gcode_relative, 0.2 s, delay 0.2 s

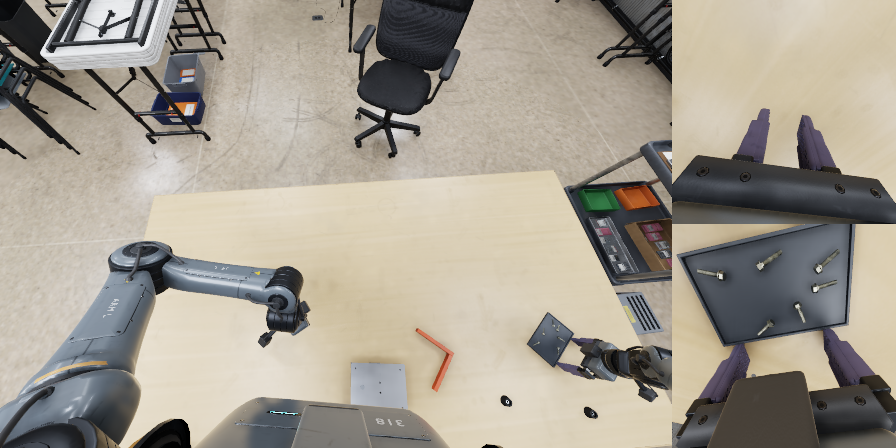R 132 -790 17, -1 -2 -100, 74 -67 1, 94. L 195 118 97, -1 -1 -100, 81 59 -1, 36. Base. Camera 215 3 868, 36 2 -93, 7 -100 0

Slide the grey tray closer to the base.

T1 G91 G1 X14.5 Y14.7 Z0.6 A-0.1 B0.2 C2.2 S93.6
T2 G91 G1 X0.0 Y0.0 Z0.0 A0.0 B0.0 C0.0 S36.0
